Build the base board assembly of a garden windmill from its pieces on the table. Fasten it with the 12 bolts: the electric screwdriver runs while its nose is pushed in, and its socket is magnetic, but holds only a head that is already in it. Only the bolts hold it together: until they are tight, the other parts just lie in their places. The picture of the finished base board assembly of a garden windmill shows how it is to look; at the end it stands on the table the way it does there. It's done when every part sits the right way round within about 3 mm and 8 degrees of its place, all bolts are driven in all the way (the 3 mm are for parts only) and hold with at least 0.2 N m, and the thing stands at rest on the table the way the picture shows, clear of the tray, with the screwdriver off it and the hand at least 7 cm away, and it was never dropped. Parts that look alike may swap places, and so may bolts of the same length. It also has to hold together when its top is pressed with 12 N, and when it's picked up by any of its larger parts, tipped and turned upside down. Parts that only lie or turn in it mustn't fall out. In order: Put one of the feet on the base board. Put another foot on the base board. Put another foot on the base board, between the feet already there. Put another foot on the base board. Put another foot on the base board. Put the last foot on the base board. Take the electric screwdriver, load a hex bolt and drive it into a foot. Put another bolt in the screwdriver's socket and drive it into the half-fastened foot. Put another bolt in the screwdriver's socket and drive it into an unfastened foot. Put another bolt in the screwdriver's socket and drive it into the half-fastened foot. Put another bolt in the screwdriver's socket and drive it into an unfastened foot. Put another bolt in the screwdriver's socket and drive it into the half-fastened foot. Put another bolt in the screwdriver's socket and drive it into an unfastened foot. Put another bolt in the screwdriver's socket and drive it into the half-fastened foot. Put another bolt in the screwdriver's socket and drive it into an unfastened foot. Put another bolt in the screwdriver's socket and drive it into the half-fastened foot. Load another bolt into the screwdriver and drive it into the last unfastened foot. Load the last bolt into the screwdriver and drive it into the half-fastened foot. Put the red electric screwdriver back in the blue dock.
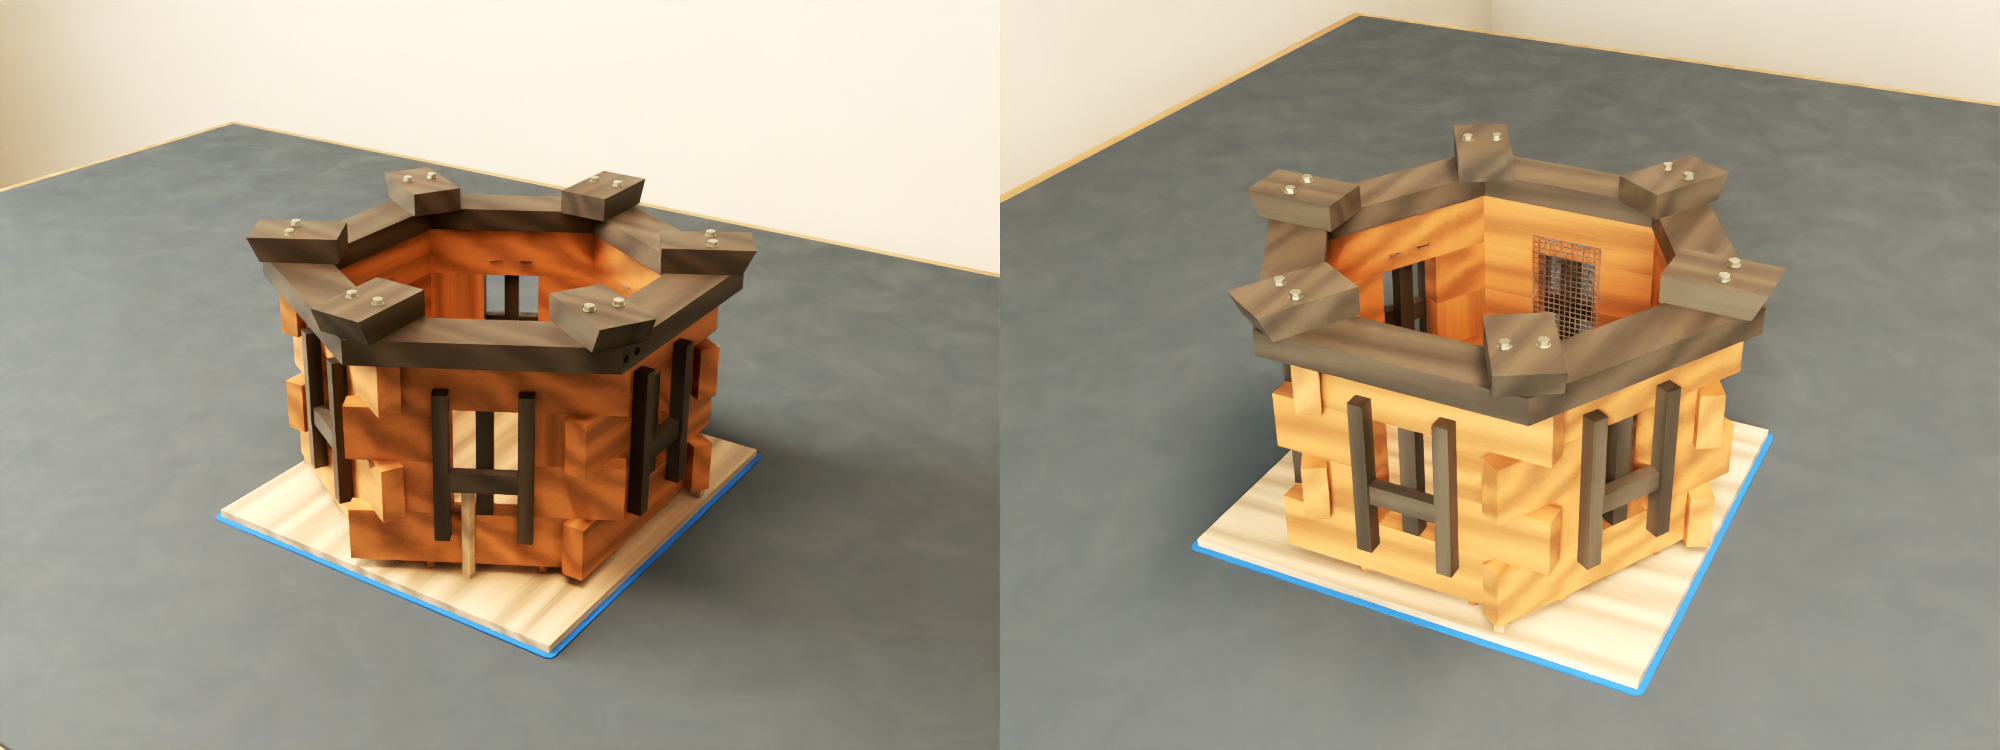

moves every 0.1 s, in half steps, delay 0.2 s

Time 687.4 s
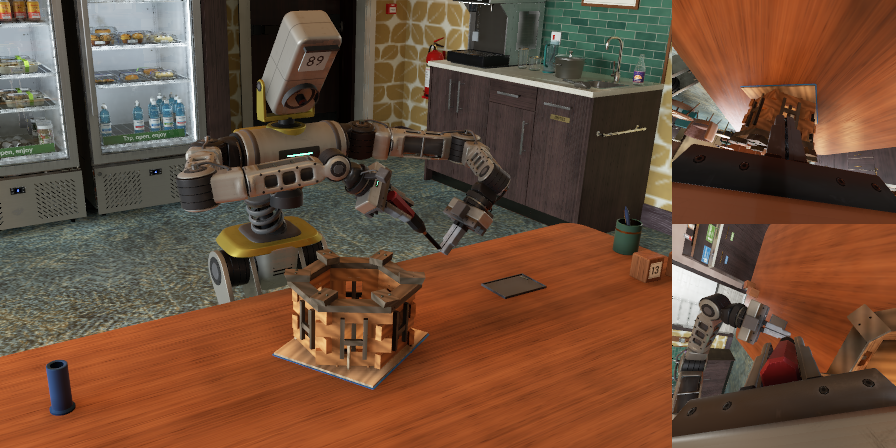C519 R544630639579556524480561423030e431609611 L567662657442576469553506416002e592619746

R498498496517520512500e503476503
R499498498519522513500 L501502502
R499498498519524513500
R499500498518524511500
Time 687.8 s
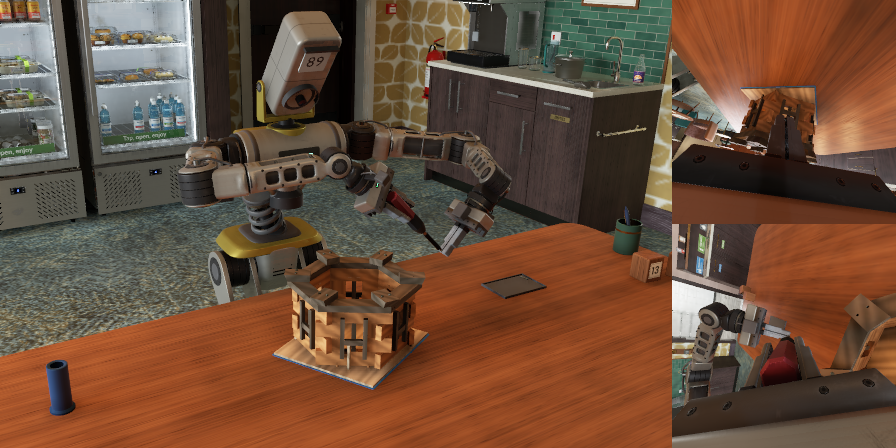C519 R544631639578559521469566432030e432607611 L568663658442575469553506416002e592620747

R497500499518522511500
R497500499519522513500
R499500498519522513500
R497500499517522514500
